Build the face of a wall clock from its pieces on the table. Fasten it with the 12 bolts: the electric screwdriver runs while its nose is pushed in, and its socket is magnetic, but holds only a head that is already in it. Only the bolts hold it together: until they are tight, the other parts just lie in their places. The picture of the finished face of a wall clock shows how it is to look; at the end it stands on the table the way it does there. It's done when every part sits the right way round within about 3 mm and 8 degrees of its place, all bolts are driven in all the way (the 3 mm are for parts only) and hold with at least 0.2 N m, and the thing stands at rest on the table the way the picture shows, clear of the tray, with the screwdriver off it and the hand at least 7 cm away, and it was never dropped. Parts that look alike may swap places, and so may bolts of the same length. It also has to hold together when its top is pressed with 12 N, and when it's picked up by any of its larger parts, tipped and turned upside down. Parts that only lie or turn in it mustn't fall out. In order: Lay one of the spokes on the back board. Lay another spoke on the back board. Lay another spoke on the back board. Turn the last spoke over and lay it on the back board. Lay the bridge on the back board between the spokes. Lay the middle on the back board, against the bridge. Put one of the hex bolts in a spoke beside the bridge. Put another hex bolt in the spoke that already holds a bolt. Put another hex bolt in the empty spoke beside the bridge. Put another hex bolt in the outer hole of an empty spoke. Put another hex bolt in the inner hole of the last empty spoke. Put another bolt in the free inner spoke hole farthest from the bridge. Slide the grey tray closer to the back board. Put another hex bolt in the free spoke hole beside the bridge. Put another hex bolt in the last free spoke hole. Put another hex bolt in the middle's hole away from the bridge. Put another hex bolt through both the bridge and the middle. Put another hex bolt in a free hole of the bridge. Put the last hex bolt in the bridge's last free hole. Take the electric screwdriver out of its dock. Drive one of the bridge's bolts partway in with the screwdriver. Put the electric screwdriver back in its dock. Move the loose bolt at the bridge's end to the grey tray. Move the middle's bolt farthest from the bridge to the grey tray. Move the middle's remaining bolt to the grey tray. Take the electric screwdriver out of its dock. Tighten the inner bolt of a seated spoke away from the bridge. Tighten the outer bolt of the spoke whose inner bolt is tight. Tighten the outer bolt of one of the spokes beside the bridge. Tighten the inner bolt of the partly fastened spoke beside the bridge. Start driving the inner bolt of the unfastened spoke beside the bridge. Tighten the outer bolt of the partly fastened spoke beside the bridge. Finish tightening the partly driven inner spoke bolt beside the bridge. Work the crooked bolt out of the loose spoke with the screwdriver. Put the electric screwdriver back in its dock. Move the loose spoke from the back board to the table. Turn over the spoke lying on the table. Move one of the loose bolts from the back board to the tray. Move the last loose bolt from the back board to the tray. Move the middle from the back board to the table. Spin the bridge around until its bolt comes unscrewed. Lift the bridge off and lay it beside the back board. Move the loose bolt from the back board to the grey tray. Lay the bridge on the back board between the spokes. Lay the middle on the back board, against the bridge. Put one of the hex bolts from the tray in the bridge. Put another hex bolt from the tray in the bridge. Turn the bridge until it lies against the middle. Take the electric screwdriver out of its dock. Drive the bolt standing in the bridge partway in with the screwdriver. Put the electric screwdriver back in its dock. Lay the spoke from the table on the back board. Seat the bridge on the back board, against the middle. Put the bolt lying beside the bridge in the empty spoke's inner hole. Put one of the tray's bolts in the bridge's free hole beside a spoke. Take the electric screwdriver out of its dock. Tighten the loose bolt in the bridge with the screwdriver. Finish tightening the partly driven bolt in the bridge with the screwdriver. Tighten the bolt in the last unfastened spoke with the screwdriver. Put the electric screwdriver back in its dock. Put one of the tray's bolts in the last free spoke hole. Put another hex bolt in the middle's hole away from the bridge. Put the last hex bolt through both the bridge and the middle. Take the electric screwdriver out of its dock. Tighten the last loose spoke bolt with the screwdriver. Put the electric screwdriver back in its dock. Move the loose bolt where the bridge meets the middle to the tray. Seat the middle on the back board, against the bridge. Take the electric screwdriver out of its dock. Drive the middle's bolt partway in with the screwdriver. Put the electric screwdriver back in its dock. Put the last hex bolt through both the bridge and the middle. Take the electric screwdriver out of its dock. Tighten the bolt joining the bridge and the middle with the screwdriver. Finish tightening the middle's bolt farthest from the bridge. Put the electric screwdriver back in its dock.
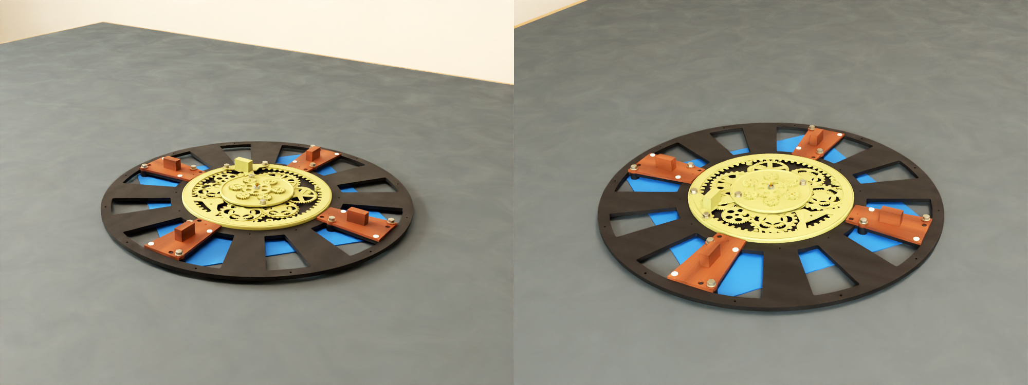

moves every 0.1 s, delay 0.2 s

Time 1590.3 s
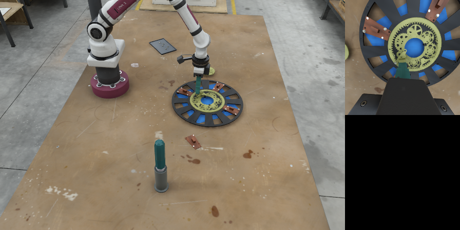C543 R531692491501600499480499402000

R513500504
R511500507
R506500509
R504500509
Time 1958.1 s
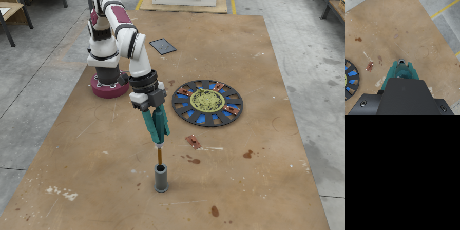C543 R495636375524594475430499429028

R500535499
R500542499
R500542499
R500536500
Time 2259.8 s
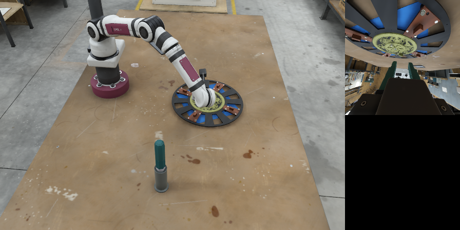C543 R531679473505561579400500507033

R479481452480500503500
R479480451480499502500
R480480451479499502507
R480480451479500503500
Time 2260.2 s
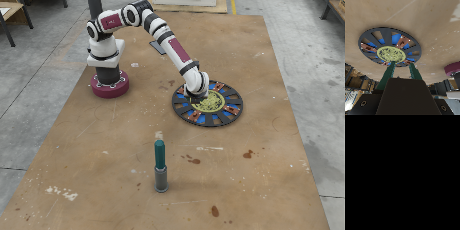C543 R523671455504579561400499507040

R478480450479500503500
R478480450479500503500
R478480450479500502507
R478479450479500502500
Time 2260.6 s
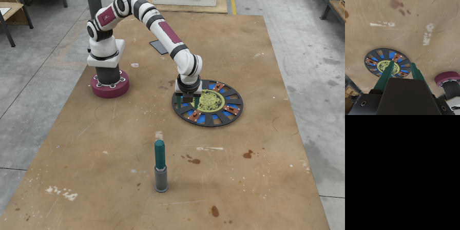C543 R514661433502595532400499507047

R478478449479500503500
R478478448479500503500
R477477449479500502508
R476476451479500502500
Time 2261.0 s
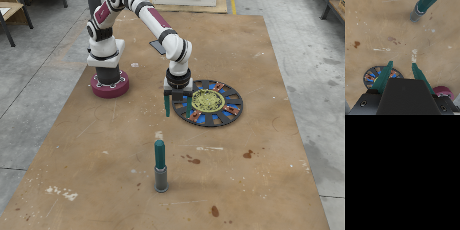C543 R506652412500600504400499508054

R477477452479500502500
R483480460483500502500
R489486472488500502500
R494492484492500501500
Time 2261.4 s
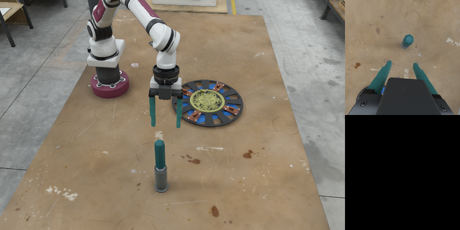C543 R496643392498597475400500508062

R498497493
hold
hold
hold
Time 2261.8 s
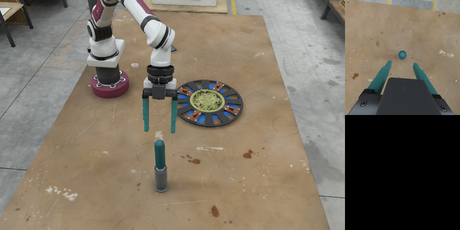C543 R493639384497593464400500508062

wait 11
R500501500
R500508497500498500500
R500516494501495500490
R499527490501491500500
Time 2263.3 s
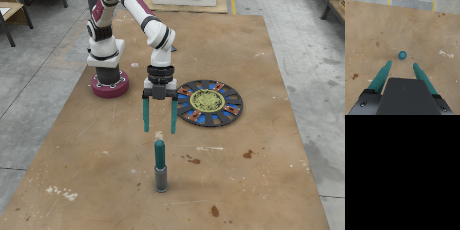C543 R494639384497593464400499507062

R499536486500489500488
R499538485500489500500
R500536486500490500500
R500530489500493500500
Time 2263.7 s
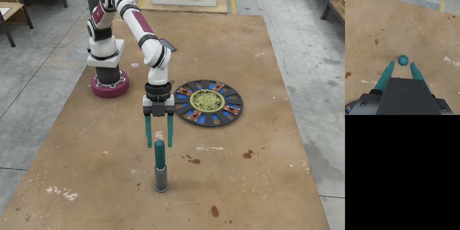C543 R493652379501594465400499495046

R500522492
R500514495
R500508497499500499460
R500503498499500499460
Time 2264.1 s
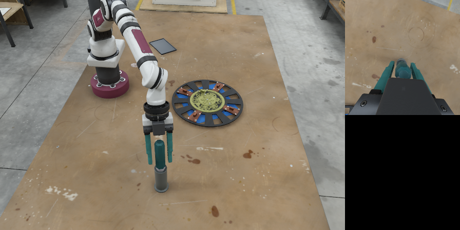C543 R493663375504594466401499486046

R500501499500500500460
R500500500500500500460
R500500500500500500471
hold
